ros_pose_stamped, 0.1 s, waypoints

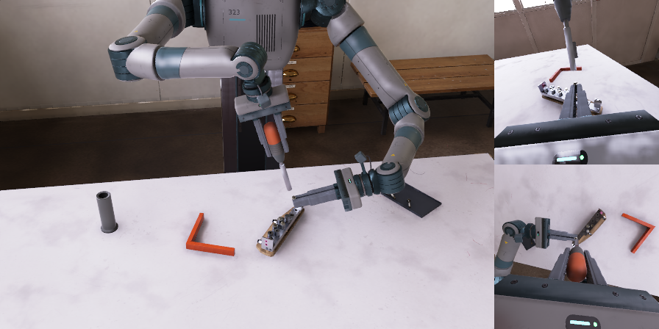R 632 53 250, -4 27 -96, 2 -96 -27, 35. L 630 113 74, 3 -96 -27, -100 -3 0, 4. Base. Camera 1829 -33 1032, -82 1 -57, 1 100 -1
right_pose: {position: {x: 0.6318, y: 0.0529, z: 0.2496}, orientation: {x: -0.990, y: -0.015, z: 0.018, w: 0.138}}
right_gripper: {position: 0.0346}
left_pose: {position: {x: 0.6304, y: 0.1135, z: 0.0736}, orientation: {x: 0.573, y: -0.556, z: 0.432, w: 0.419}}
left_gripper: {position: 0.0038}
base: {forward: 0.0000, left: 0.0000, turn_left: 0.000}

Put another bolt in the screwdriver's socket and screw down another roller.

right_pose: {position: {x: 0.6312, y: 0.0520, z: 0.2512}, orientation: {x: -0.991, y: -0.015, z: 0.017, w: 0.135}}
right_gripper: {position: 0.0253}
left_pose: {position: {x: 0.6294, y: 0.1133, z: 0.0725}, orientation: {x: 0.573, y: -0.556, z: 0.432, w: 0.419}}
left_gripper: {position: 0.0000}
base: {forward: -0.0007, left: 0.0004, turn_left: 0.000}
